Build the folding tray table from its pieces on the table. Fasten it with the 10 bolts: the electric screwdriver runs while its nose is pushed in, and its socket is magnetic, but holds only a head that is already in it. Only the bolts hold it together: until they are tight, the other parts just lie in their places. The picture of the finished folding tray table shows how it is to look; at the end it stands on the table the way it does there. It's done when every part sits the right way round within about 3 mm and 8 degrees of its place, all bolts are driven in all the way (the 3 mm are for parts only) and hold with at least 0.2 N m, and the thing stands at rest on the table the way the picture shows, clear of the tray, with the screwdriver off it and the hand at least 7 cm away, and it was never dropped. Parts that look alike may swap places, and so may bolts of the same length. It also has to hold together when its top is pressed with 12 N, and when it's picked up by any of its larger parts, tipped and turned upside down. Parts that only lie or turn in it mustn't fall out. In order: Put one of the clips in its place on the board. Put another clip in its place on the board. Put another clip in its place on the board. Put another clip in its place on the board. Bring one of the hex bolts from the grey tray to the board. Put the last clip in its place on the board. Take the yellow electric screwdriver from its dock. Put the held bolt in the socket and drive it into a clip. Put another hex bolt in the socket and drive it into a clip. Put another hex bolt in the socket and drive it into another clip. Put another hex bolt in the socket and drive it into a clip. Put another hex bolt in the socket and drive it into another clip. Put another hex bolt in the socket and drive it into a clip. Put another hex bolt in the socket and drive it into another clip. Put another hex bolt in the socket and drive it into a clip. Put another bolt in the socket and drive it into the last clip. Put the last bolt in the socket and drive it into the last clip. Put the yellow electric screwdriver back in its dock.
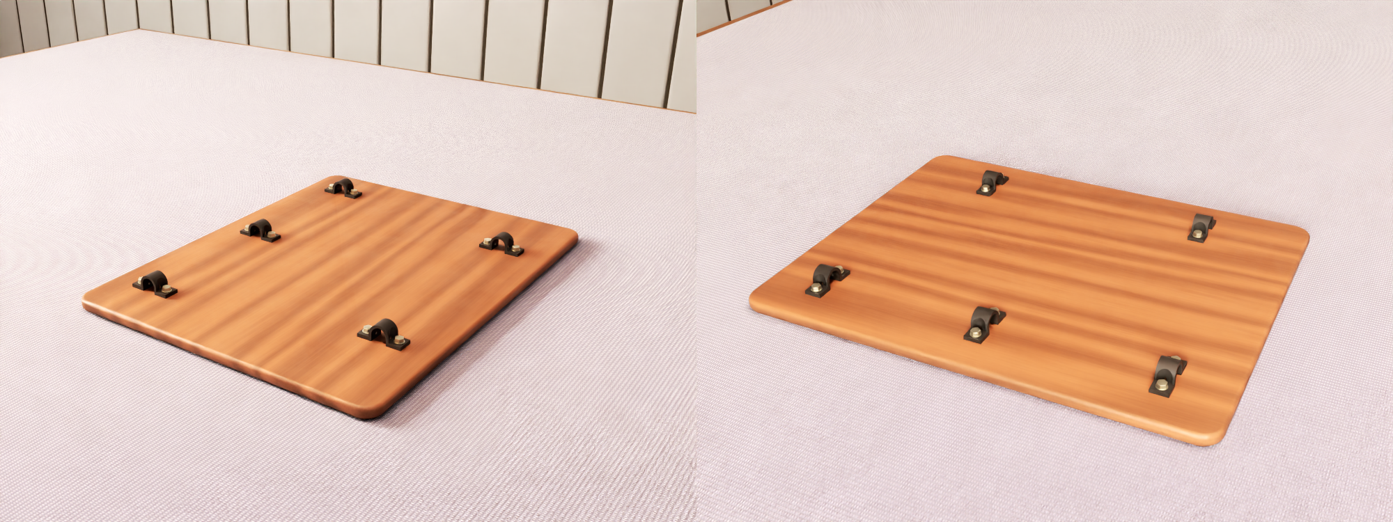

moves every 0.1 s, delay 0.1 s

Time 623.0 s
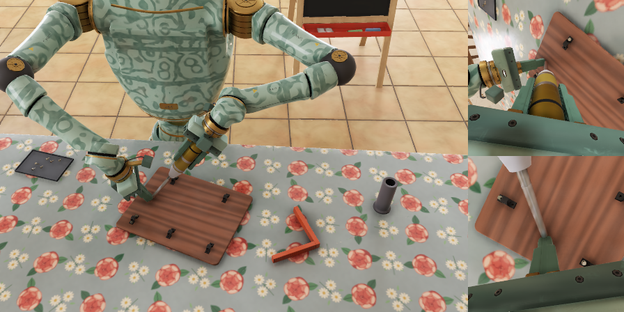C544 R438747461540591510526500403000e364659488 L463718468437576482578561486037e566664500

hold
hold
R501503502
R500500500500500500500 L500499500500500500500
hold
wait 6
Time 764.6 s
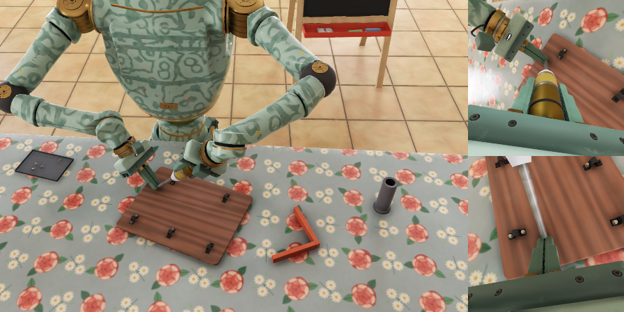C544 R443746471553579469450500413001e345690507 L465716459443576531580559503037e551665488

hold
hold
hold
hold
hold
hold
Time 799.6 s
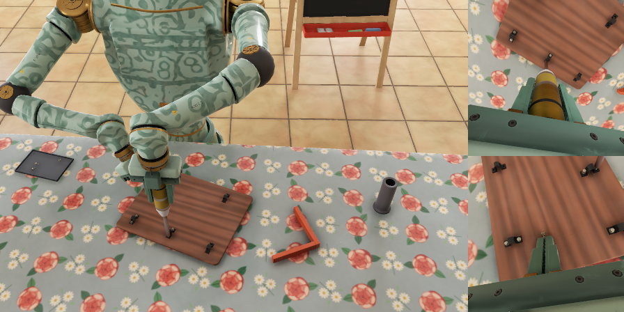C544 R444746468553579469450500413001e347689505 L455709429500600499600500491037e511646475

hold
hold
hold
hold
hold
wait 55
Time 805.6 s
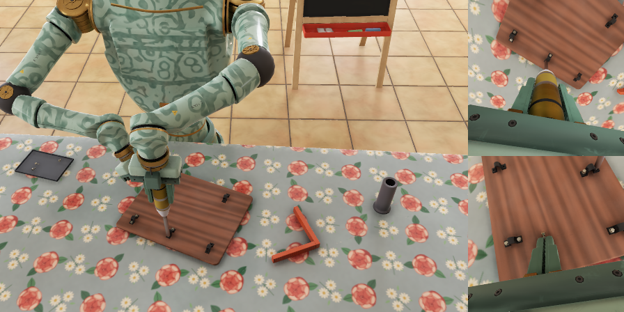C544 R444746468553579469450500413001e347689505 L455709429500600499600500491037e511646475

hold
hold
hold
hold
L500499500
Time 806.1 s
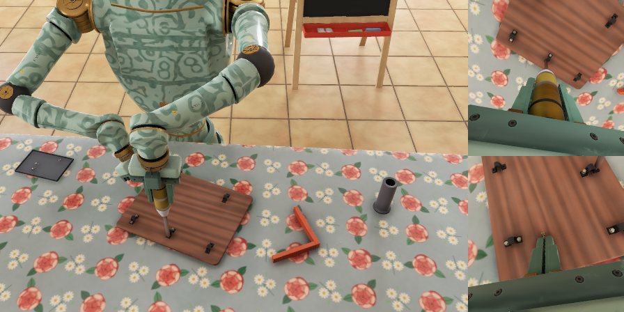C544 R444746468553579469450500413001e347689505 L455709429500600499600500491037e511646475

L500498500
hold
L500498501
hold
hold
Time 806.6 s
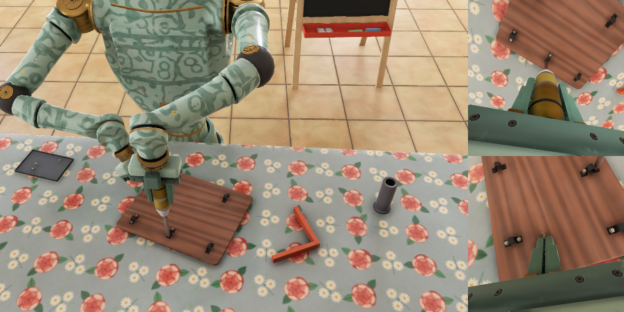C544 R444746468553579469450500413001e347689505 L455709429500600499600500491037e511645475

hold
L500499500
hold
L500500501
hold
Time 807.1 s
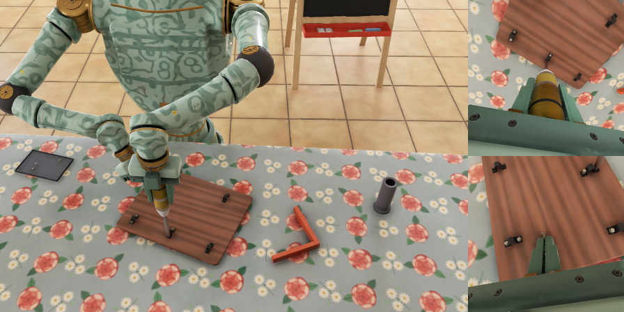C544 R444746468553579469450500413001e347689505 L455709429500600499600500491037e511646475

hold
L500499500501500500500
hold
L500499501
hold
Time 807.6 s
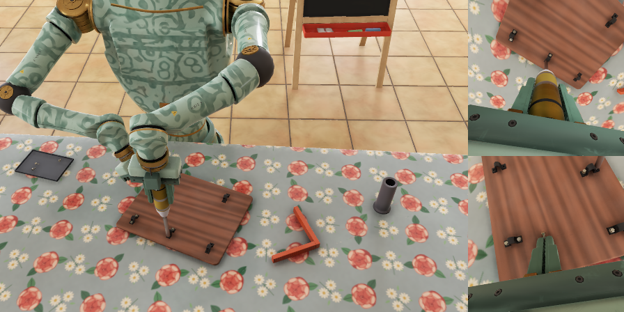C544 R444746468553579469450500413001e347689505 L455710429500600499600500491037e511646475

hold
hold
hold
hold
hold
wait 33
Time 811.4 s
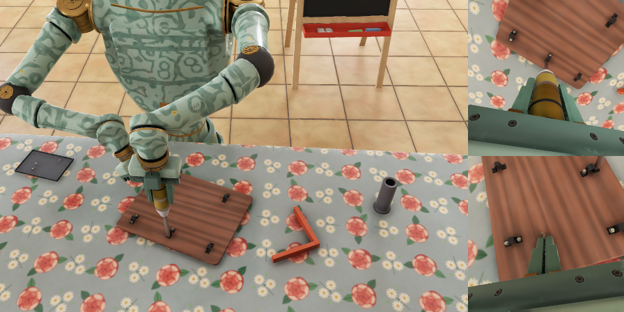C544 R444746468553579469450500413001e347689505 L455710429500600499600500491037e511646475

L500500501
L500502501
L500503501
L500504501
L500504501
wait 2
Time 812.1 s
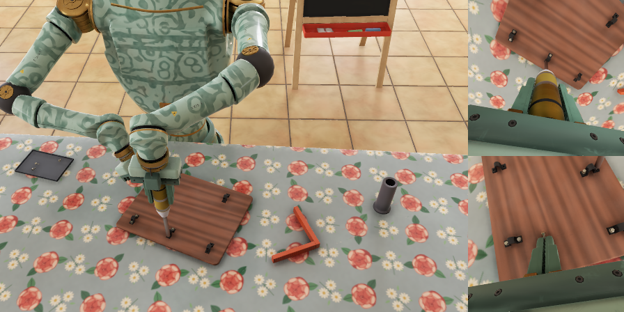C544 R444746468553579469450500413001e347689505 L455710429500600498600500491037e511646475

hold
L500503501
hold
hold
hold
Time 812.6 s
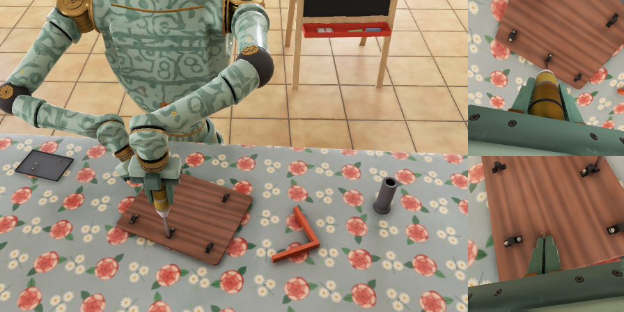C544 R444746468553579469450500413001e347689505 L455710429500600498600500491037e511646475

L501503501
hold
hold
L500503501
hold
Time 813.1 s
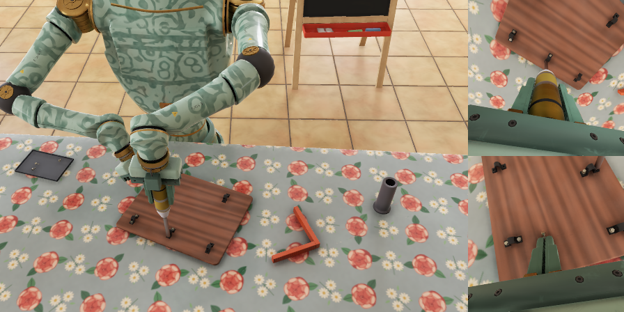C544 R444746468553579469450500413001e347689505 L455710429500600498600500491037e511646475

hold
L500503501
hold
hold
L500503501
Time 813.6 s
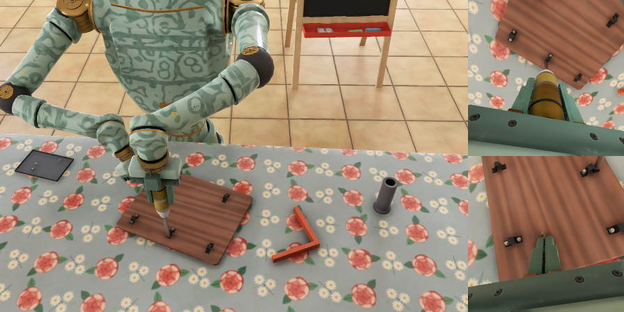C544 R444746468553579469450500413001e347689505 L455711429500600498600500491037e511646474

hold
hold
hold
L500503501
hold
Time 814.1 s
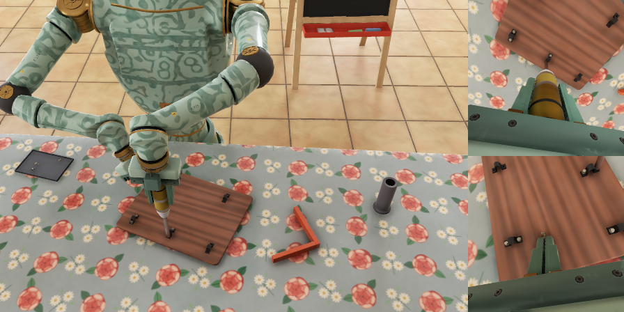C544 R444746468553579469450500413001e347689505 L455711429500600498600500491037e511646475

hold
L500503501
hold
hold
L501503501
